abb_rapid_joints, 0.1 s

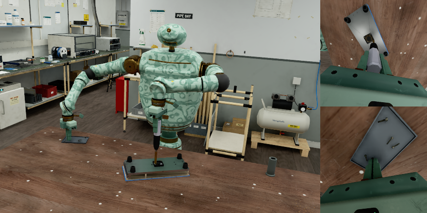R joints -1 78 -27 89 95 -66 45, 313 -553 775, 0 0 -100, 38 93 0, 2. L joints 98 21 -97 92 123 -102 3, 485 65 1001, 0 0 -100, 99 -15 0, 29. Torso joints 350. Base. Camera 1757 454 1515, -92 -27 -29, -30 95 5
T_ROB_R: MoveAbsJ [-1.0,78.0,-27.0,88.6,94.7,-65.8,44.7], vmax, fine, tool0;
T_ROB_R: g_MoveTo 1.8;
T_ROB_L: MoveAbsJ [98.5,20.8,-96.6,91.6,123.1,-101.5,3.5], vmax, fine, tool0;
T_ROB_L: g_MoveTo 29.2;
Set_torso [350.1];
Set_base [0.0,0.0,0.0];

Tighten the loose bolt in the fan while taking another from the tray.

T_ROB_R: MoveAbsJ [-0.9,77.7,-27.0,88.4,94.5,-65.7,44.6], vmax, fine, tool0;
T_ROB_R: g_MoveTo 0.0;
T_ROB_L: MoveAbsJ [97.4,20.6,-96.7,91.3,121.8,-100.8,3.1], vmax, fine, tool0;
T_ROB_L: g_MoveTo 19.2;
Set_base [0.0,0.2,0.0];
